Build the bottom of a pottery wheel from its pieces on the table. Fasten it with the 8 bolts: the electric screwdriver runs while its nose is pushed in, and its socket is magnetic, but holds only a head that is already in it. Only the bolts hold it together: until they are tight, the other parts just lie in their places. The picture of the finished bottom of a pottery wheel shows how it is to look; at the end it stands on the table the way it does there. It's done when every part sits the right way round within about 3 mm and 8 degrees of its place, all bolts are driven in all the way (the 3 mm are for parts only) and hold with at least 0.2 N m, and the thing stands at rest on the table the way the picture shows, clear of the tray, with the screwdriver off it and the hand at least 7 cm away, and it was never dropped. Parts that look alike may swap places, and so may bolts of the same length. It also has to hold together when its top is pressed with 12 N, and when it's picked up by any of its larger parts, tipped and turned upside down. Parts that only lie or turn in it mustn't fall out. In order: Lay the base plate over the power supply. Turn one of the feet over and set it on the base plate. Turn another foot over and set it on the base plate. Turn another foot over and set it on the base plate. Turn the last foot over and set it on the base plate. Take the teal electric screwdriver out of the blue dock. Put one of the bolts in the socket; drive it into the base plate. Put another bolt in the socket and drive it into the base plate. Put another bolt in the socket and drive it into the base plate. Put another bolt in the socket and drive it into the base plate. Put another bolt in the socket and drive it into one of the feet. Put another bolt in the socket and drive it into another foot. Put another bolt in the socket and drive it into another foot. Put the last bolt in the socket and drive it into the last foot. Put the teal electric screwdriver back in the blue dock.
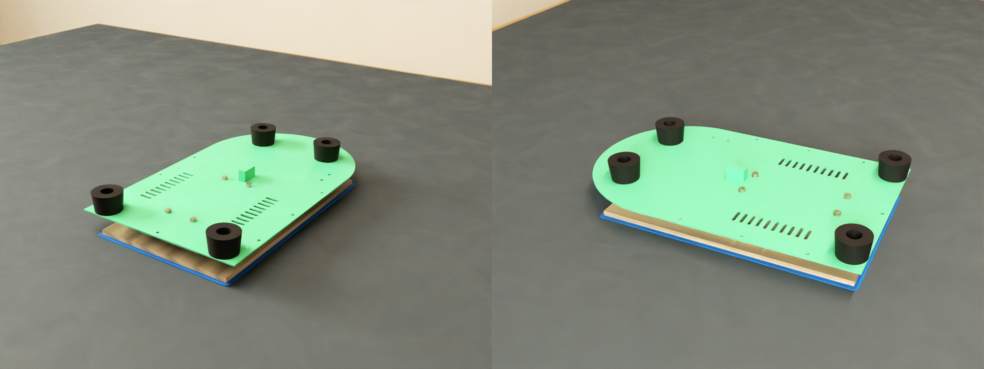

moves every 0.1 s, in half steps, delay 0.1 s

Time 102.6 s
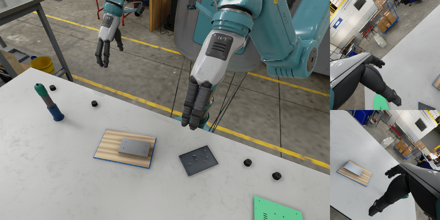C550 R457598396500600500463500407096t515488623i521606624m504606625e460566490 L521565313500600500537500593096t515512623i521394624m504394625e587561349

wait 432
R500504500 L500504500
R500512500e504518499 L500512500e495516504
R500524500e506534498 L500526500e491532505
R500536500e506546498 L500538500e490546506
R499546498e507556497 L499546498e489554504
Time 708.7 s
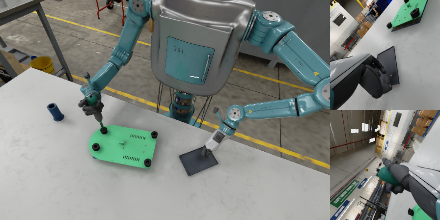C550 R454623355584458465462501407000t565596578i521530575m505530561e452638459 L560678341500600499566501575004t517467607i518439608m506457574e630583343

R501504502
hold
hold
R500500500
hold
hold
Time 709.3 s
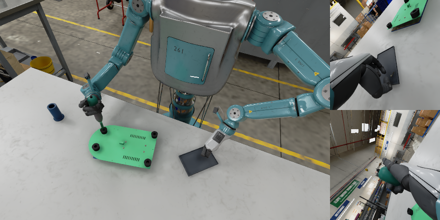C550 R454624355584458465462501407000t565596578i521530575m505530561e452639459 L560678341500600499566501575004t517467607i518439608m506457574e630583343

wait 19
R501500497
R501502497
R502502499
R500502500
R500502500
R503502501
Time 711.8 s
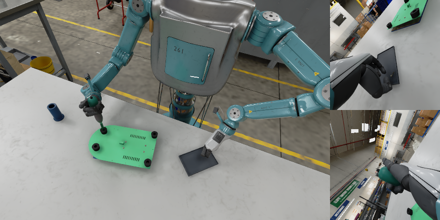C550 R454625355584458465462501407000t565596578i521530575m505530561e452639459 L560678341500600499566501575004t517467607i518439608m506457574e630583343

hold
R499500503
R497498499
R501500497
hold
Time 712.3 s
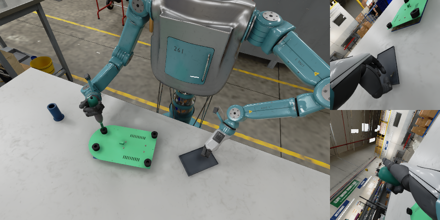C550 R454625355584458465462501407000t565596578i521530575m505530561e452639459 L560678341500600499566501575004t517467607i518439608m506457574e630583343

R503500501
R501500502
R498500501
R497500499
hold
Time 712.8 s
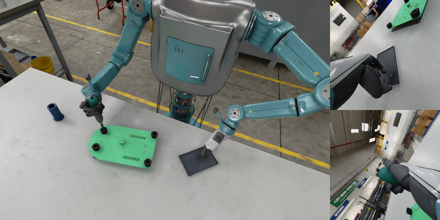C550 R454625355584459465462501407000t565596578i521530575m505530561e452639459 L560678341500600499566501575004t517467607i518439608m506457574e630583343

R500502500
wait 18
R500504500
hold
R500506500
hold
hold
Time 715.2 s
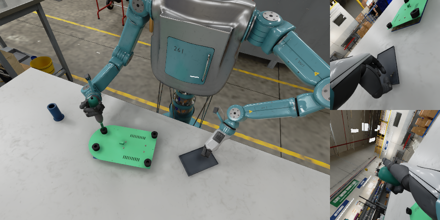C550 R455626355584459465462501407000t565596578i521530575m505530561e452639459 L560678341500600499566501575004t517467607i518439608m506457574e630583343

R498504501
hold
hold
hold
hold
Re524510489
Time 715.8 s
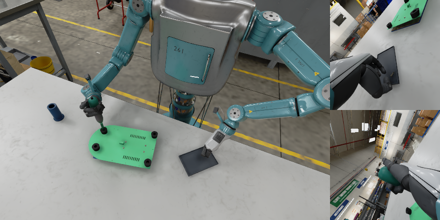C550 R455626355584459465462501407000t565596578i521530575m505530561e452639459 L560678341500600499566501575004t517467607i518439608m506457574e630583343

R500506500
hold
hold
hold
R498506501
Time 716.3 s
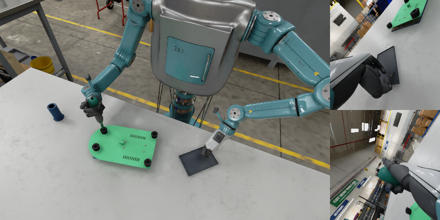C550 R455626355584459465462501407000t565596578i521530575m505530561e455640458 L560678341500600499566501575004t517467607i518439608m506457574e630583343

hold
hold
hold
hold
R499506498
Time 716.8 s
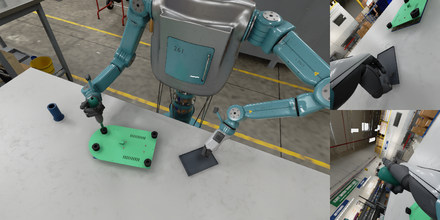C550 R455626355584459465462501407000t565596578i521530575m505530561e455640458 L560678341500600499566501575004t517467607i518439608m506457574e630583343

hold
R498506501
hold
hold
hold
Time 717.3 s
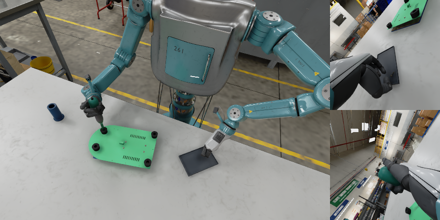C550 R455626355585459465462501407000t565596578i521530575m505530561e455640457 L560678341500600499566501575004t517467607i518439608m506457574e630583343

hold
hold
R498506501
hold
hold
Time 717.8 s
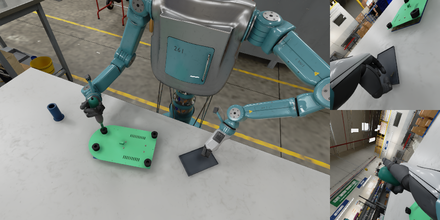C550 R455626355585459465463501407000t565596578i521530575m505530561e455640457 L560678341500600499566501575004t517467607i518439608m506457574e630583343

R499506498
hold
hold
R498506501
hold
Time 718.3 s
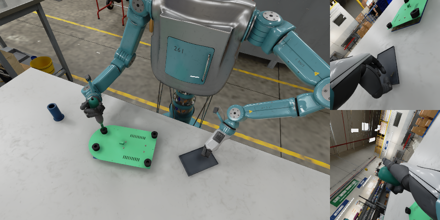C550 R455627355585459465462501407000t565596578i521530575m505530561e455640457 L560678341500600499566501575004t517467607i518439608m506457574e630583343

R498506501
hold
R497508499
hold
hold
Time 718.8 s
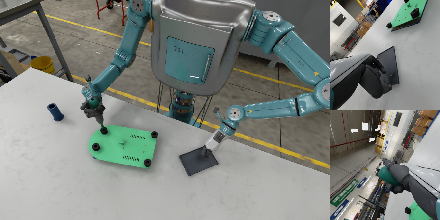C550 R455627355585459465463501407000t565596578i521530575m505530561e455640457 L560678341500600499566501575004t517467607i518439608m506457574e630583343

hold
hold
hold
hold
R498506501
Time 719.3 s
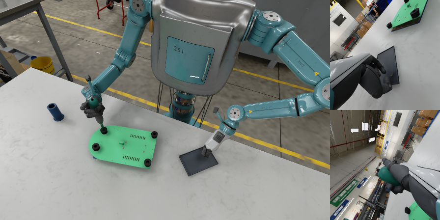C550 R455627355585459465463501407000t565596578i521530575m505530561e455640457 L560678341500600499566501575004t517467607i518439608m506457574e630583343

hold
hold
hold
hold
R498506501
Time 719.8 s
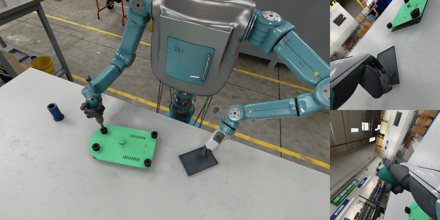C550 R455627355585459466463501407000t565596578i521530575m505530561e455640457 L560678341500600499566501575004t517467607i518439608m506457574e630583343

hold
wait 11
L498502501
L494502502502502499500
L491504505502504499500e501508502
L491504505500504500500
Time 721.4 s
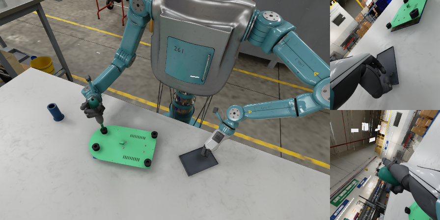C550 R455627355585459465463501407000t566596578i521530575m505530561e456640457 L559678341500600500568500574004t517467607i518439608m506457574e630584343

L493506505500504500500
L491508505500504500500
L492510507500504500500e499514503
L493510505
L497510503e505516507
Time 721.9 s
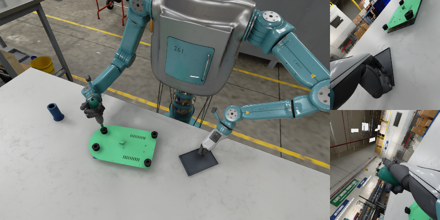C550 R455627355585459465463501407000t566596578i521530575m505530561e456640457 L557680343500600500570500572004t517467607i518439608m506457574e629587343

L498508501
L498506501e507514508
L497504499
R498508501 L500506500e507512508
L500500500e500500500
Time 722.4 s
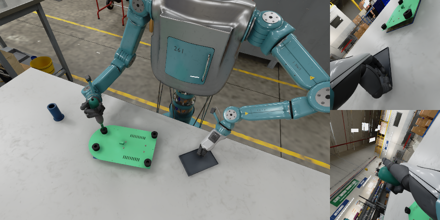C550 R455627355585459466463501407000t566596578i521530575m505530561e456640457 L556682343500600500570500572004t517466606i518439607m506457574e630590345

hold
R497506499
Lt501501500
hold
hold
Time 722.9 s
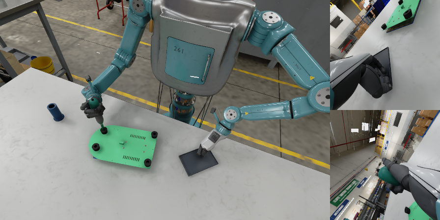C550 R455627355585459465463501407000t566596578i521530575m505530561e456640457 L557681343500600500570500572004t518467606i518439607m506457574e630589345

hold
R498506501
Lt499497500i500503500e507506506
Lt499495500i500504500
Li501505500
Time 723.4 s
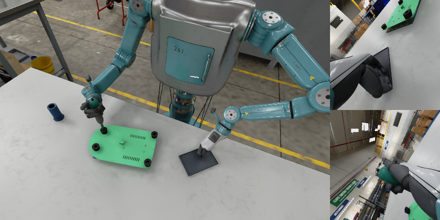C550 R455627355585459465463501407000t566596578i521530575m505530561e456640457 L557681343500600500570500572000t517464606i518441608m506457574e631590345

Li500505500
Li500505500
Lt500499500i500505500
Lt500499500
Lt500497500i500502500
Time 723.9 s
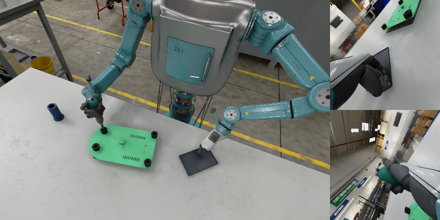C550 R455627355585459465463501407000t566596578i521530575m505530561e456640457 L557681343500600500570500572000t517461606i519448608m506457574e631590345

Lt500501500
Lt500500499i500501499m500500499
Lm500500498
Lt500499499i500502499m500500497
hold
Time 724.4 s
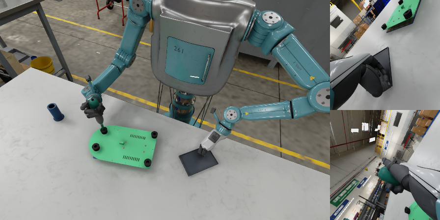C550 R455627355585459465463501407000t566596578i521530575m505530561e456640457 L557681343500600500570500572000t517461606i519448608m506457572e631590345

hold
Lm500500499
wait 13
R498504501 L499498498
R498500501 L499496498e506502504
R498492501 L497490499
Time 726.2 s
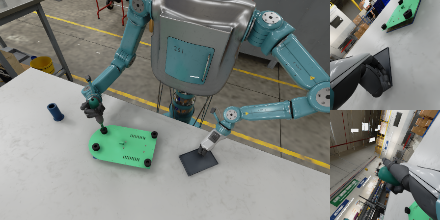C550 R455627355585459465463501407000t566596578i521530575m505530561e456640457 L557681343500600500570500572000t517462606i519449608m507457571e631590346

R499486498 L498482501499500498500t501499500e511498506
R500474500 L490470495492504495500
R503458501 L477462490484506491500
R510452498501498502500 L461454483473512487500
R518446491501494502500 L448450475464516479500
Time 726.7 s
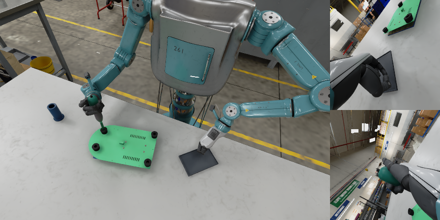C550 R455621355584459465463501407000t565596578i521530575m505530561e454639459 L553674341505600492572502569000t518462606i519449608m507457570e628589344

R535438480500492500500 L437450471456518476500
R550434474500488500500 L431452471454518475500e391496461
R562434472501486502500 L427454472454518475500
R566432470501484502500 L423454474454518475500
R566430472500484500500 L423454478456518474500
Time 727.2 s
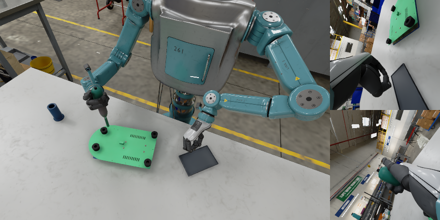C550 R467604349587459474472501404000t565596578i521530575m505530561e448637452 L536661332521585452584510553000t518462606i519449608m507457570e601588335

R565426473500484500500e468480455 L423454483456518474500e389486496
R565428473501486502500 L421458485456518476500
R566430472501486502500 L418462487459516477500
R572434470501484502500 L418464493460516479500e422512519
R574438465501482502500 L419462497460518479500e441532525
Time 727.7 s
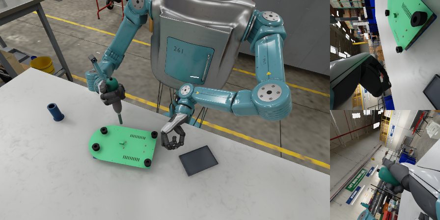C550 R485586342590458488487501401000t565596578i521530575m505530560e442632438 L515648327527554420593507536000t518462606i519449608m507457570e575587337

R578450463501482502500 L423466502464516479500e454538526
R583464464501482502500 L430470501468514482500e458534525
R581478467501482502500 L445476502473512487500e467524521
R578490468501482502500 L462484502481508490500
R563496474501486502500 L479492502490506495500t499498499e488508509
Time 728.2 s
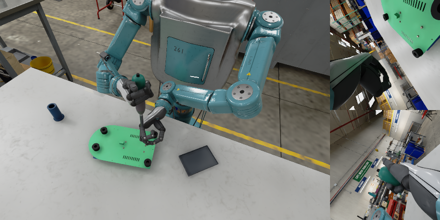C550 R506576334591458504505501400000t565596578i521530575m505530560e447627419 L497639326522525406597500523000t518462606i519449608m507457570e565594343

R546500480501492502500
R525500488501496502500
L500500500500500500500
hold
R500500500
